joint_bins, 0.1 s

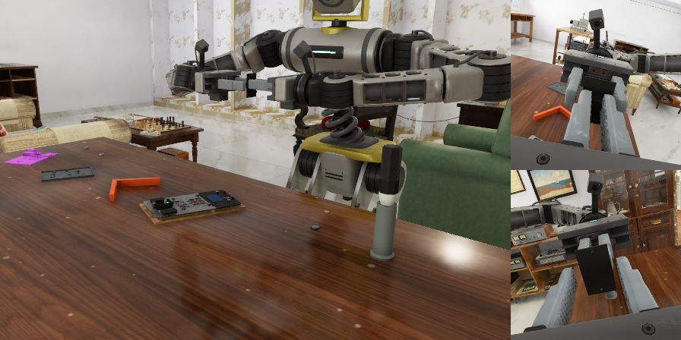R joints 55 52 -60 114 -32 36 -74, 399 -17 1075, 1 100 -1, 100 -1 -1, 44. L joints 81 54 -92 113 2 31 -102, 400 8 1079, 0 -100 0, -100 0 1, 12. Torso joints 389. Base. Camera 1239 701 1194, -74 -61 -28, -64 77 2

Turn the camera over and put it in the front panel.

128 128 128 128 128 128 128 55 128 128 128 128 128 128 128 17 128 128 128 128
